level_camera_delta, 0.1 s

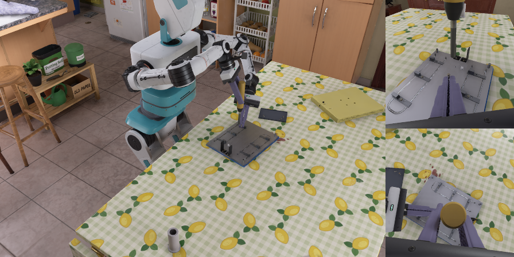R 210 899 1390, 39 91 -15, -37 0 -93, 31. L 225 1079 1433, -25 52 -82, -97 -12 23, 2. Base. Camera 1153, -1 61 79, 100 2 0

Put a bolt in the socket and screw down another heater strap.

R500499500500500500469 L488491481493506489498 B500500500
